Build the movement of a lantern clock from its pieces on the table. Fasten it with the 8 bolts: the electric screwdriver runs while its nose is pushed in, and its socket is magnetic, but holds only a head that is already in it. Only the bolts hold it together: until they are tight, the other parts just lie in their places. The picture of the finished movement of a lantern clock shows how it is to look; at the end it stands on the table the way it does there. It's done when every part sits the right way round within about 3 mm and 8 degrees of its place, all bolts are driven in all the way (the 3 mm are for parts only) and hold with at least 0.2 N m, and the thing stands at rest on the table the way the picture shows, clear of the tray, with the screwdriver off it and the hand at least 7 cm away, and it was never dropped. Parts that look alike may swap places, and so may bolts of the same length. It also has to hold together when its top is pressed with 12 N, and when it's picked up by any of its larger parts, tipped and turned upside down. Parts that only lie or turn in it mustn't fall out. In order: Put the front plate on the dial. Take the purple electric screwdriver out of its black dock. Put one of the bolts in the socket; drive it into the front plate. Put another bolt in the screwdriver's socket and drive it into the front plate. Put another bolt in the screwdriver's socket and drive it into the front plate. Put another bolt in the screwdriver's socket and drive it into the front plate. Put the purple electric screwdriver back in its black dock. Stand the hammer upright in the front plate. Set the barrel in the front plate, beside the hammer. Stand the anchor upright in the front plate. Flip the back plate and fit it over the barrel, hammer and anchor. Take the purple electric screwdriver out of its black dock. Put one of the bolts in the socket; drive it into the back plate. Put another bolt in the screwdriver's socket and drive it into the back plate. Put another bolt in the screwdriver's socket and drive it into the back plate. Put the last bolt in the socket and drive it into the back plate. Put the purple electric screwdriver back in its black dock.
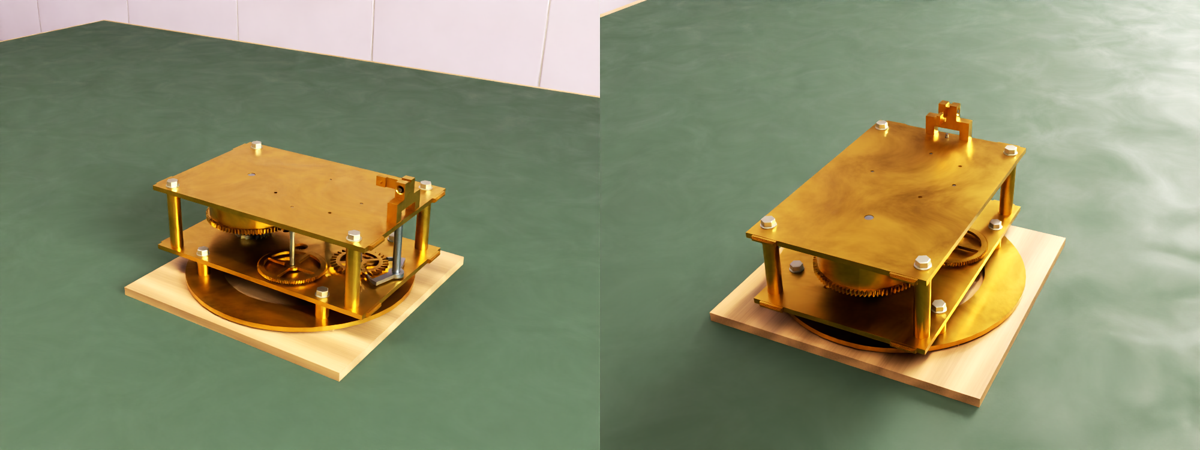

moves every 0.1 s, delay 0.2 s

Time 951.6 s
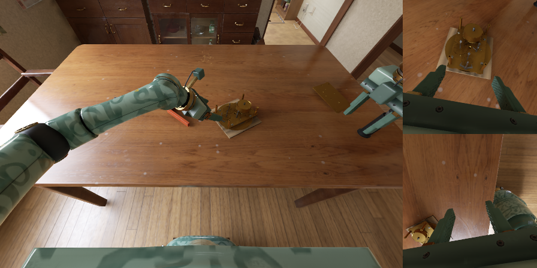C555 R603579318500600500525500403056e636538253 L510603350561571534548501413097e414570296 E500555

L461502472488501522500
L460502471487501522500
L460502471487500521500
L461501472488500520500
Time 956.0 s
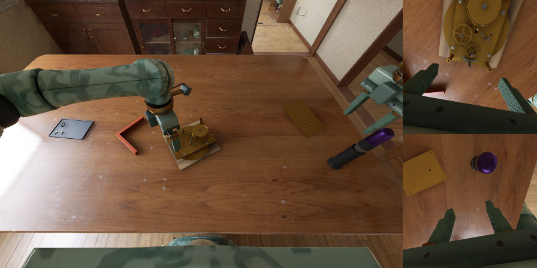C555 R603579318500600500525500403056e636538253 L474605325500600500548500412110e406546301 E500555

hold
hold
hold
hold
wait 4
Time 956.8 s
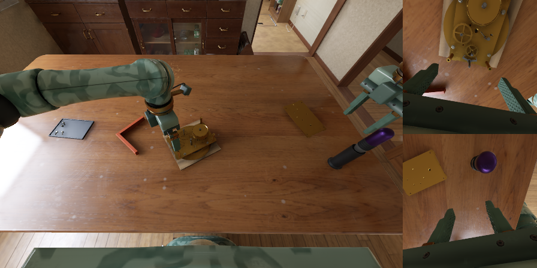C555 R603579318500600500525500403056e635538253 L474605325500600500548500412110e406546301 E500555

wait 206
R500500500500501500540
R501502503500503500540
R501506508501506500532
R501511515501512501500
R502515521502517501500
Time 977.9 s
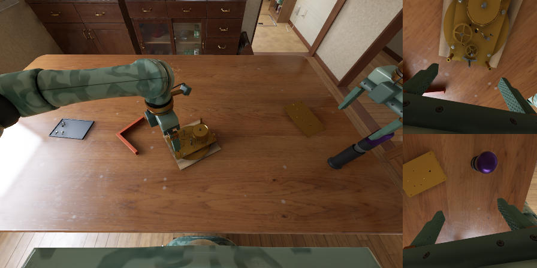C555 R604580319500600500522500402096e635539253 L474605325500600500548500412110e406546301 E500555

R504518525502522501500
R505521528502525501500
R505523531503526502500
R505524532503526502500
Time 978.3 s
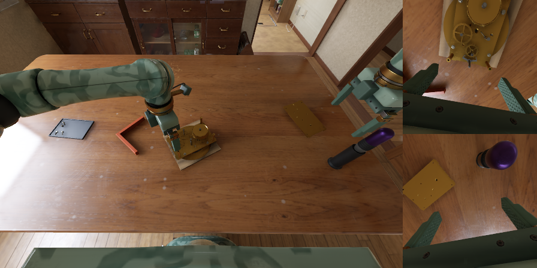C555 R605588330498600502490502401110e632544260 L474605325500600500548500412110e406546301 E500555

R505522531503526502500
R505521530503525502500
R505521531503525502500
R505522532502526503500
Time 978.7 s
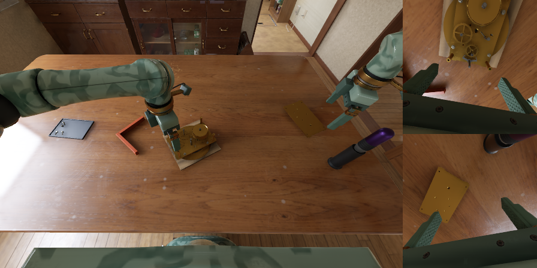C555 R608598343496600506454504411110e627550268 L474605325500600500548500412110e406546301 E500555

R506522534502526503500
R507522534502526503500
R506523532503525503500
R504523528503524503500
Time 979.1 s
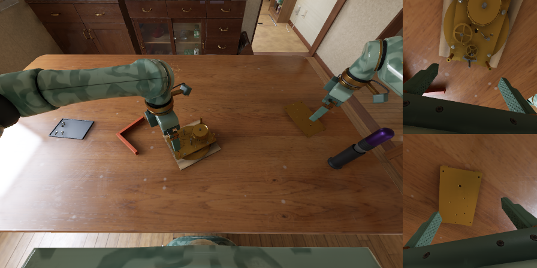C555 R610606356494599509427502431110e621554276 L474605325500600500548500412110e406546301 E500555

R502521521502518502500
R502517514501512501500
R501512507501507500500
R501508503
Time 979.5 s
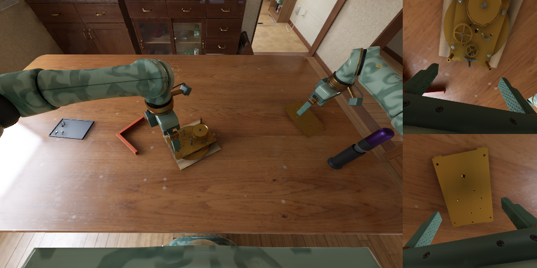C555 R613616367493599512409499458110e610559286 L474605325500600500548500412110e406546301 E500555

hold
R500501500
hold
hold
